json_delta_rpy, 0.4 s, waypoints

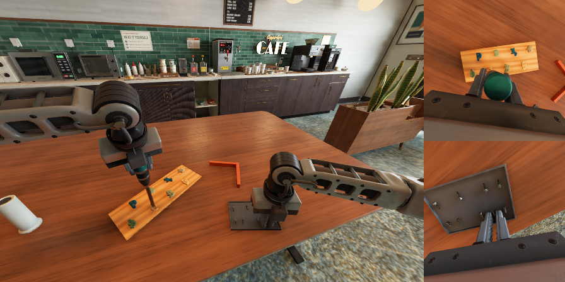R 350 -224 15, 0 0 -100, -22 -98 0, 9. L 464 117 183, 38 13 -91, 35 -94 1, 33. Base. Head -10 31. Camera 129 -16 446, 85 -15 -51, -18 -98 0

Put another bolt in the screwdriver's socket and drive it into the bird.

{"right": {"position": {"x": 0.0, "y": -0.8, "z": -1.0}, "rotation": {"roll": 0.0, "pitch": -0.1, "yaw": -0.5}, "grip": 0.00}, "left": {"position": {"x": -0.1, "y": -0.2, "z": 1.1}, "rotation": {"roll": 0.0, "pitch": -0.1, "yaw": 0.0}, "grip": 0.20}, "base": {"forward": 0.1, "left": 0.1, "turn_left": 0.0}}
